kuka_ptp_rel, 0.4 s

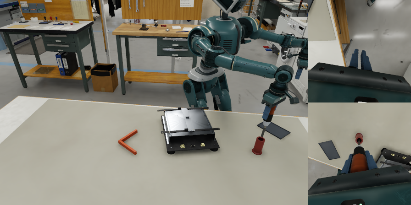R joints 95 36 -97 57 -83 92 22, 586 -305 229, -6 0 -100, -1 -100 0, 34. L joints 63 52 -57 106 77 -105 78, 449 260 207, 0 0 -100, -50 87 0, 10. Torso joints 409. Base. Camera 963 -1201 822, -69 49 -53, 58 81 -2

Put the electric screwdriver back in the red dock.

R: PTP_REL {A1 -4.35, A2 -0.13, A3 -0.59, A4 -0.02, A5 -1.26, A6 -4.55, A7 0.06}
R: GRIP(0.0)
L: GRIP(9.8)
